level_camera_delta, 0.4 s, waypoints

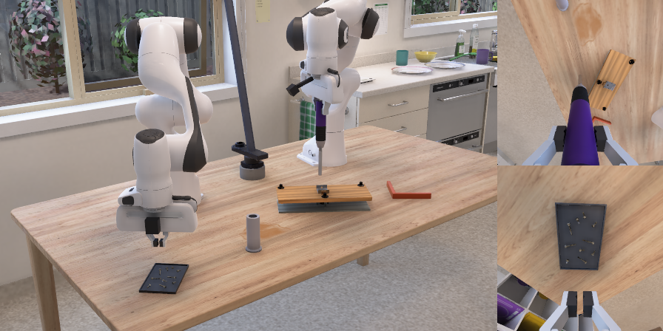R -243 644 1347, 0 100 0, 99 0 -10, 6. L 205 391 1695, 0 100 1, -36 -1 93, 30. Camera 768, -1 31 95, 100 2 0

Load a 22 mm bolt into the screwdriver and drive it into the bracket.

R504521509500555500502 L500499500500500500470
